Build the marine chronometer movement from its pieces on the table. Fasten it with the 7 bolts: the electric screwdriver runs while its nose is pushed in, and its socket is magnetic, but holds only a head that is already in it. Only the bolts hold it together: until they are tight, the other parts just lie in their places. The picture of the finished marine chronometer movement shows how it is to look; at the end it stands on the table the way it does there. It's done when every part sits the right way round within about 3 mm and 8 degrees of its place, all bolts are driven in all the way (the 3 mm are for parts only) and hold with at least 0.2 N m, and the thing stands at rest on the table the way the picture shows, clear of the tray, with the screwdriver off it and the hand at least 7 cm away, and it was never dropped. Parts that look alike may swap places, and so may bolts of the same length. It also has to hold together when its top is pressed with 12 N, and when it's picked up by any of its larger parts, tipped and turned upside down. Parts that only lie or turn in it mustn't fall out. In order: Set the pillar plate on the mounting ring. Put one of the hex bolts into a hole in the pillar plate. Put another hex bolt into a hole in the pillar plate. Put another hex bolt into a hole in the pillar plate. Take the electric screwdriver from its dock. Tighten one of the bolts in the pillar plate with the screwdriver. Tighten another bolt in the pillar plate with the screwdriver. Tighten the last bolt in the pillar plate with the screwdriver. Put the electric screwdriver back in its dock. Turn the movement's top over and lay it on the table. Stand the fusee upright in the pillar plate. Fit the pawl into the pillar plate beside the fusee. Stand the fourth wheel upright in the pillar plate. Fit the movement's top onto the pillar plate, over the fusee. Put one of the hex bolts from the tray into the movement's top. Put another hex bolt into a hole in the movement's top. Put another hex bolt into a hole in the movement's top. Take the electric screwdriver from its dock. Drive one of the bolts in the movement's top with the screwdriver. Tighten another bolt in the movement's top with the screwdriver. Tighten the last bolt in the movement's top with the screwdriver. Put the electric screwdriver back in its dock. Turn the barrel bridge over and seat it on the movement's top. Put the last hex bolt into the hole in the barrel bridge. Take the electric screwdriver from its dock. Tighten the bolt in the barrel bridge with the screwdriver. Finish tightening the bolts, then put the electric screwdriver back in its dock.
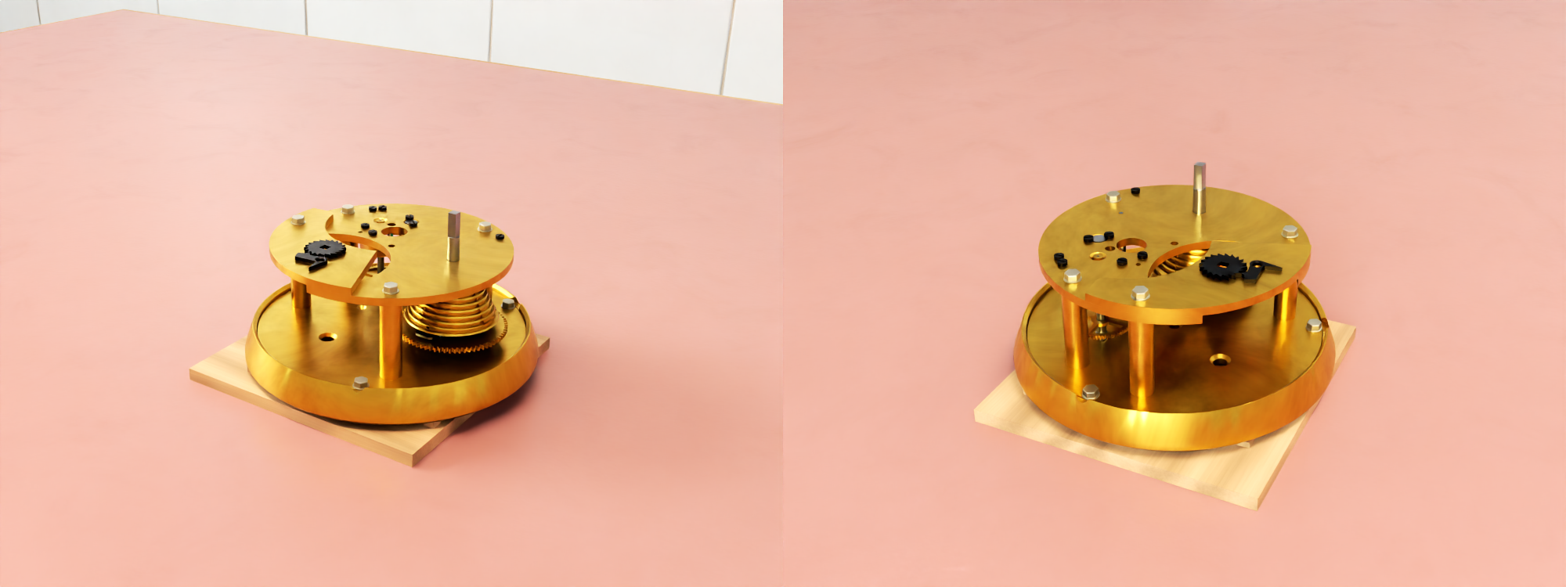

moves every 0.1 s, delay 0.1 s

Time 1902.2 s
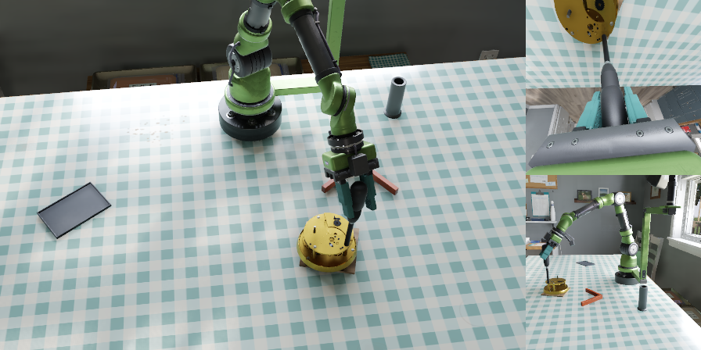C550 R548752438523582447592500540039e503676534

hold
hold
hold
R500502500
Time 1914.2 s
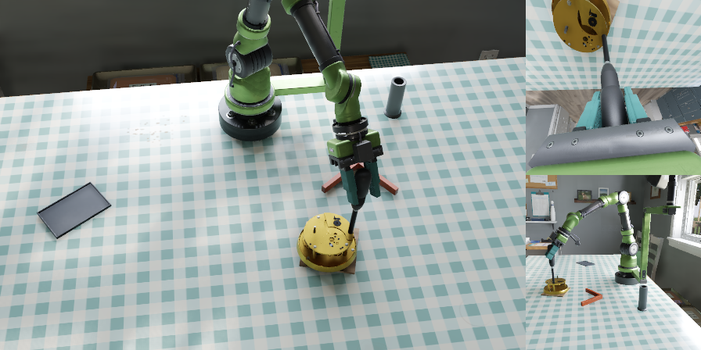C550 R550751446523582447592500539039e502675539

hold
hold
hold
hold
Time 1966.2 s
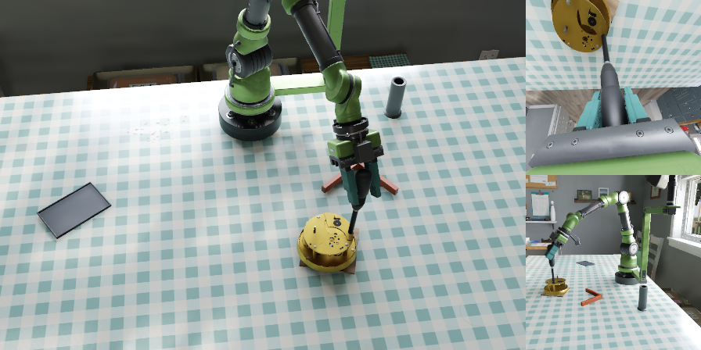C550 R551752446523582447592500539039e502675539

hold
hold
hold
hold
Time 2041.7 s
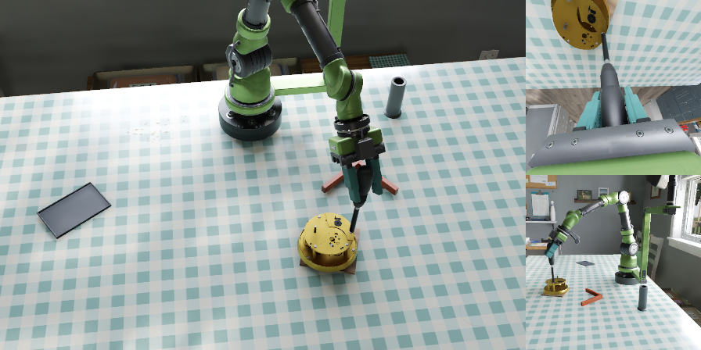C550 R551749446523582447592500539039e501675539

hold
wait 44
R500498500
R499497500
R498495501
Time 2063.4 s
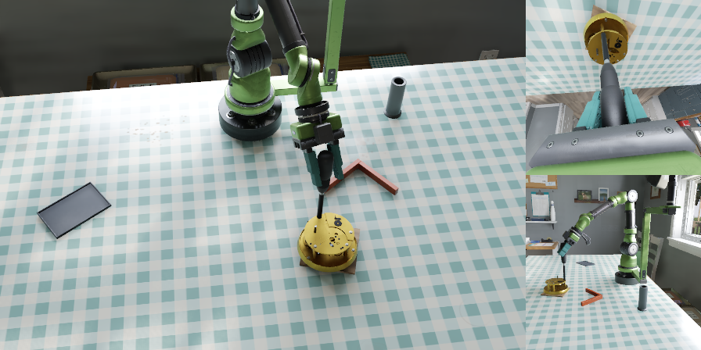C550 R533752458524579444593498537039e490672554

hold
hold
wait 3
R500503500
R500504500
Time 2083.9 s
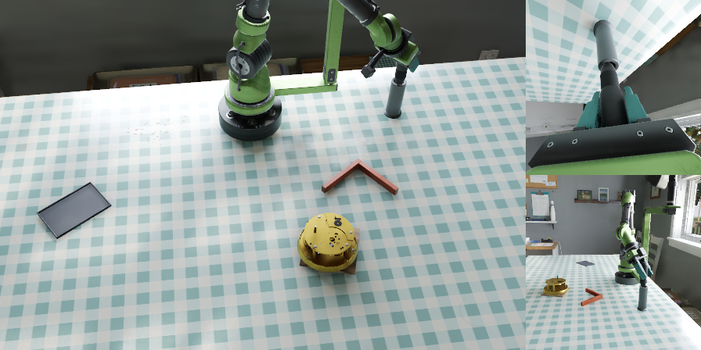C550 R590763566541579546427497568039e504673551

R499509500
hold
R499510500
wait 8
R499509500
R499507500
R499505500
R499502500
R500501499
R501501499
R501501500
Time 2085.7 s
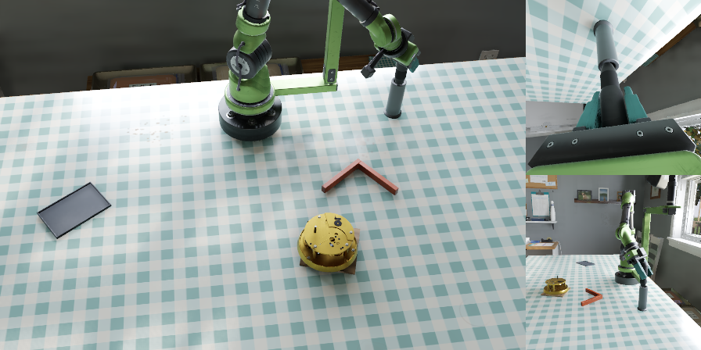C550 R590763566540579547427497568039e504673551

R500501501
hold
R498501501
hold
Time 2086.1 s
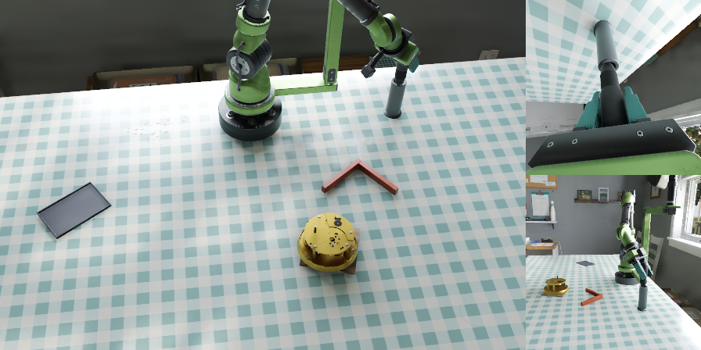C550 R590763566540579546427498568039e504673551

R498501499
R499502498
R501503498
R501505499
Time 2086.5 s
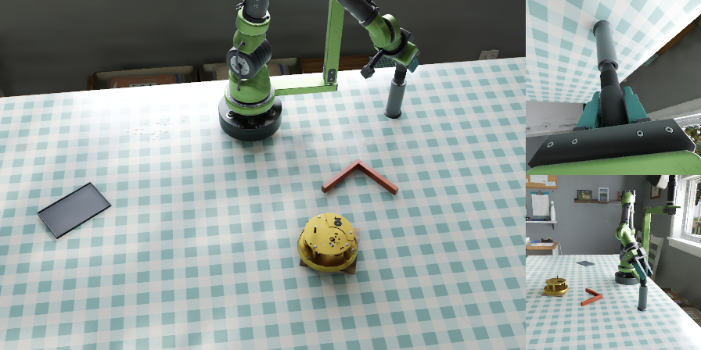C550 R590763566540579547427497568039e503673551

R501507499
R501509500
R501510500
hold
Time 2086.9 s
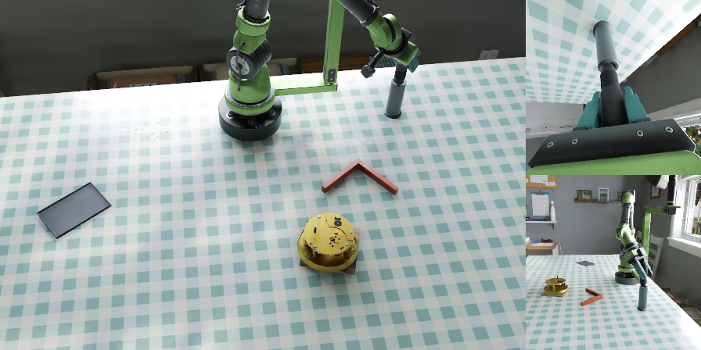C550 R590763566540579546427497568039e504673551

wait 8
R501508500
R501506500
R501503500
R501501499
hold
R502501498
hold
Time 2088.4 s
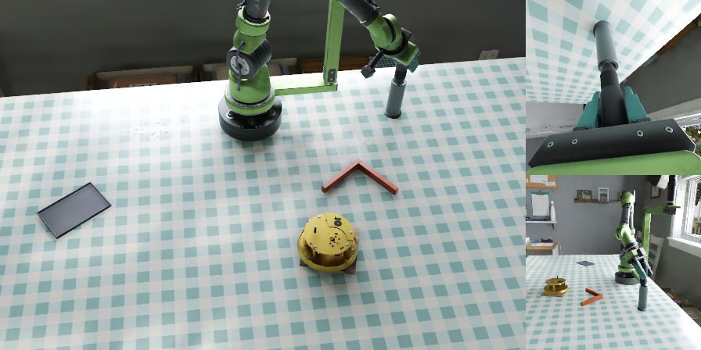C550 R590763566540579547427497568039e504673551

R503501500
R502501501
R501500502
R500500503
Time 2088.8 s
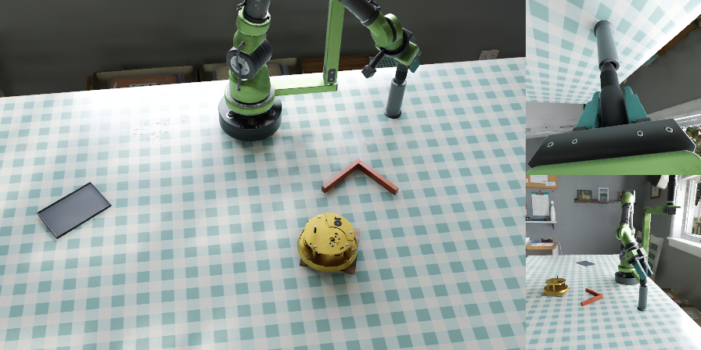C550 R590763566540579546427497568039e504673551

R499500503
R498500501
R497499499
R498499497
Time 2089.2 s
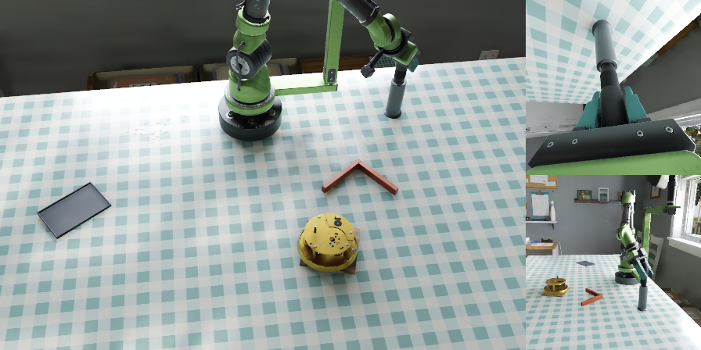C550 R590763566540579547427497568039e504673551

R500499496
R500500496
R501500496
R501502497
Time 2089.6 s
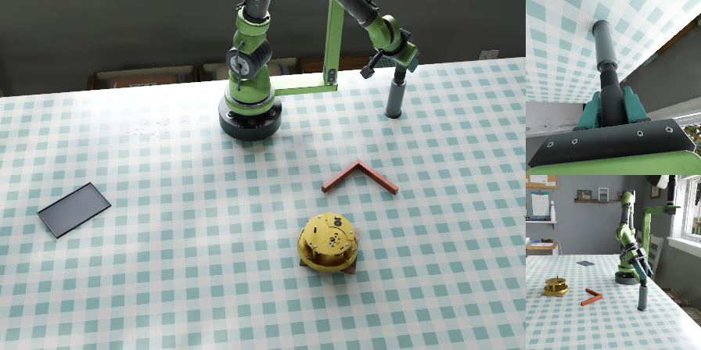C550 R589763566540578548427497568039e504673551

R501503497
R500505498
R499506498
R499505498
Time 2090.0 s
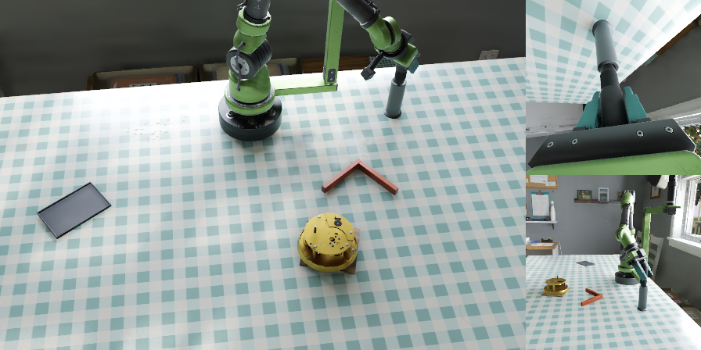C550 R590764566541578548427497568039e505673550

R499504498
hold
hold
hold
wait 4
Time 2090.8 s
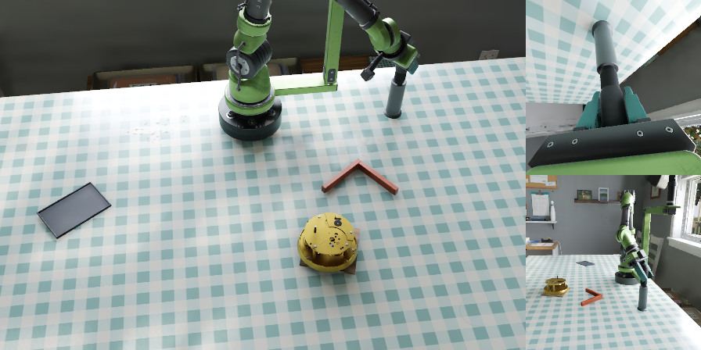C550 R590765567541578548427497568039e505674550

R499501497498500501509
hold
hold
hold
hold
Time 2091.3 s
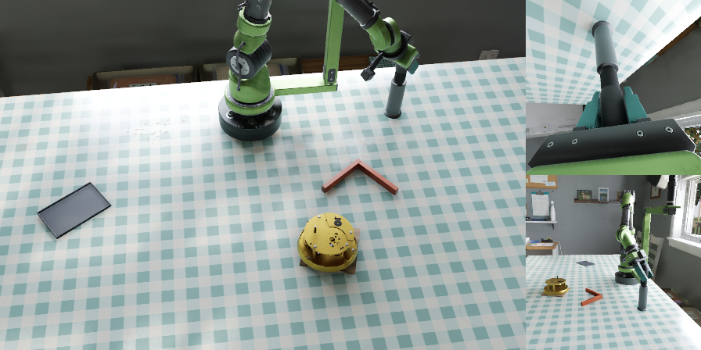C550 R590765566540578547427497568039e505674550

R500499498
hold
hold
R501500500500500499521
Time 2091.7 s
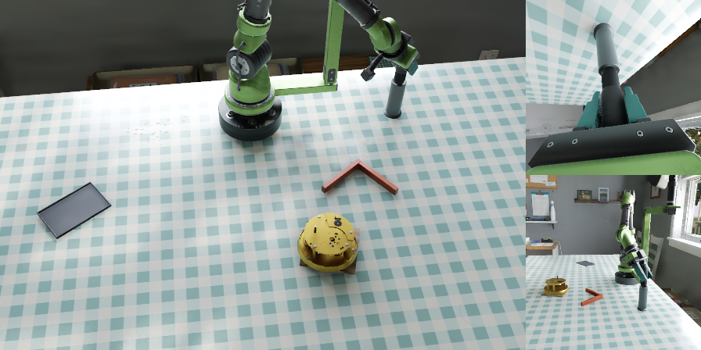C550 R590765566540579546427497568039e505674550

hold
hold
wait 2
R499499500
R499498499
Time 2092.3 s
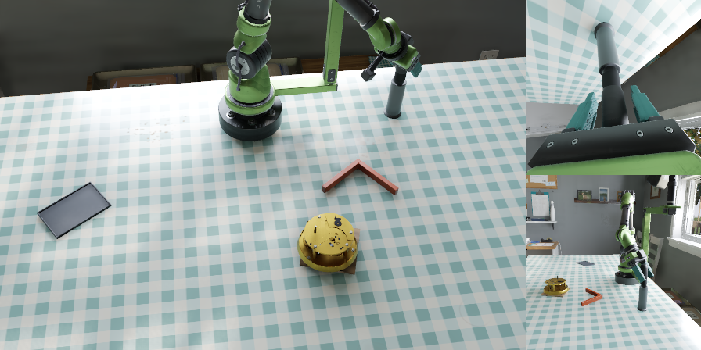C550 R590765566541579546427498568060e505674550

R498495497
R496491495
R494487493
R491483491
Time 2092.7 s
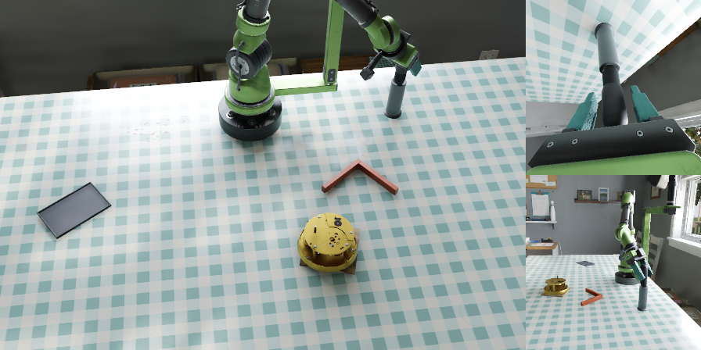C550 R589762564541579546427498568060e502673552

R490480490
R490478490
R491479491
R493482491
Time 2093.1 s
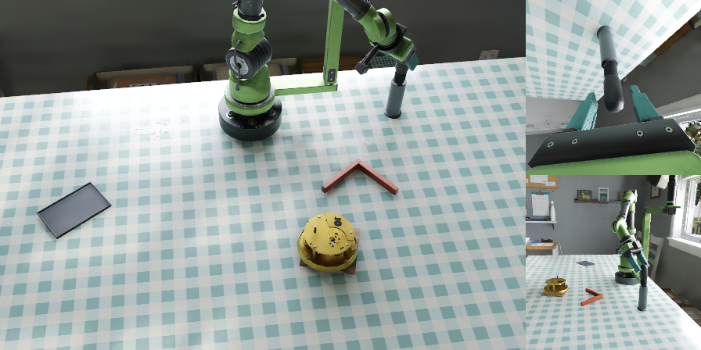C550 R585754560541579546427498568060e496672554

R495487493
R496492496
R498496498
hold
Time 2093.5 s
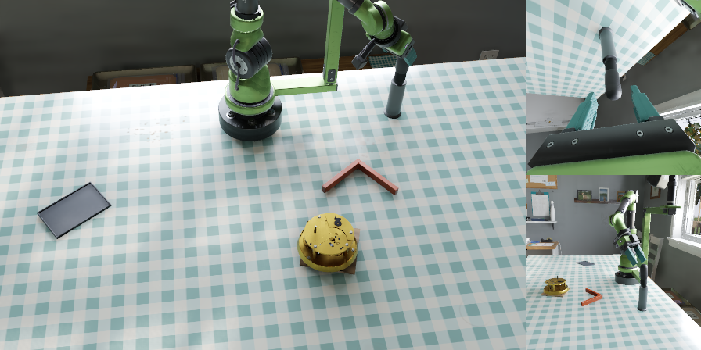C550 R582748557541579546427498568060e492672557

hold
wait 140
R501501496500501500500
R501503490500502501480
R500506479499503501500
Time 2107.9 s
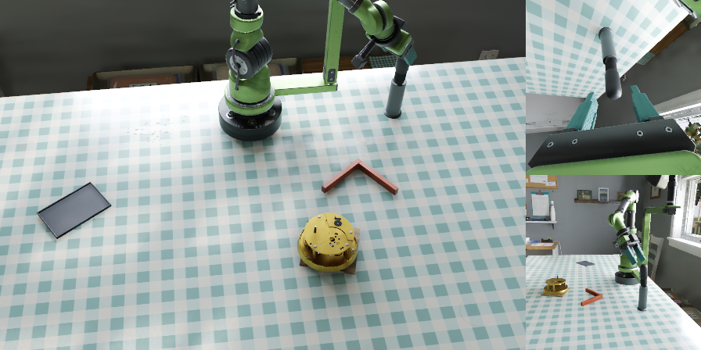C550 R582748557541579546427498568060e492672556

R500509469499505501500
R499512460499506500500
R498514454499507500500
R496514451499508501500
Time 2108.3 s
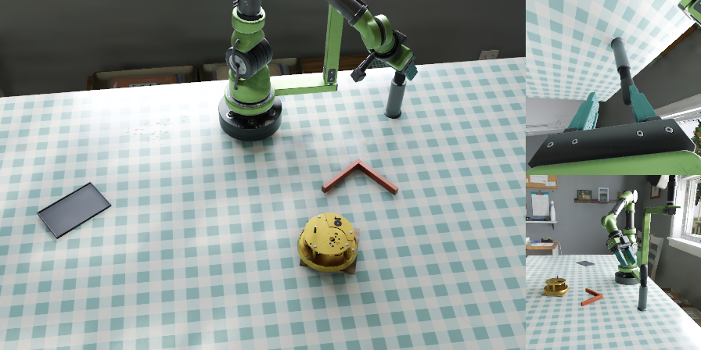C550 R582753541543580542433498574042e497672551

R494514450499508501500
R492513449499508500500
R489513450499508500500
R488513450499508500500
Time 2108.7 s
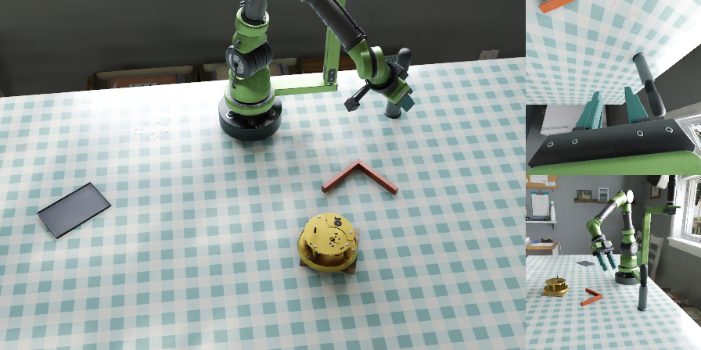C550 R580758522547580537441498581040e501673545

R487514451499508500500
R485514451499507500500
R483513452499507500500
R481513453499508500500
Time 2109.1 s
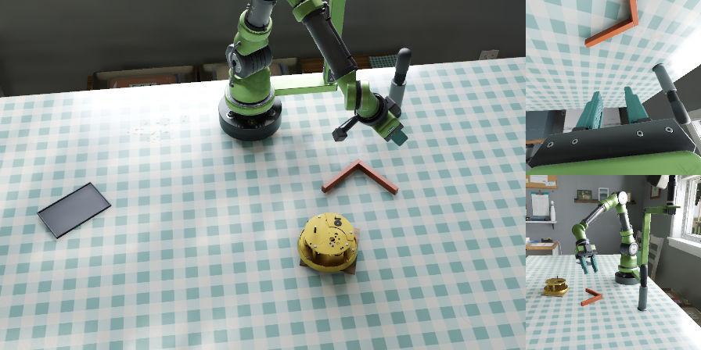C550 R573765498551581530451499587040e506677533

R479513455500508500500
R477514456500507500500
R476514456500507499500e503512476
R475513456499507499500
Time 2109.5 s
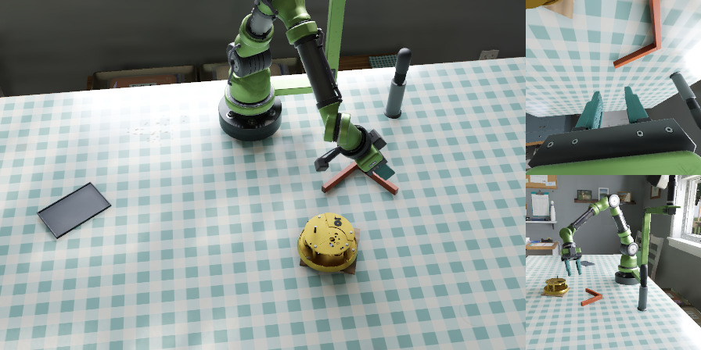C550 R565770480554581524460499592040e506680525

R474512457499507499500
R472513458500507499500
R470513460500507499500
R471512465500507499500
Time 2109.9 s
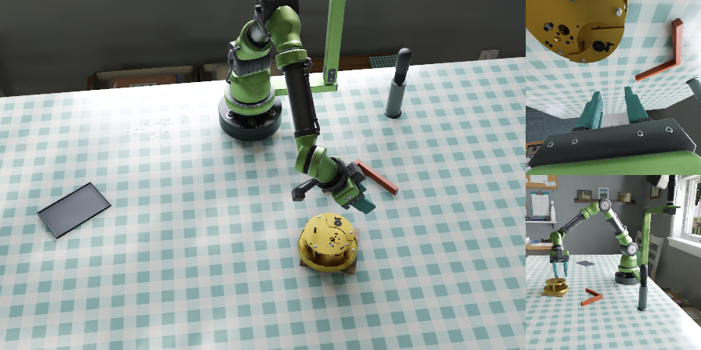C550 R552776459558580518471499596040e505688511

R474510470500506499500
R480508477500504499500
R486505484499503500500
R492503492
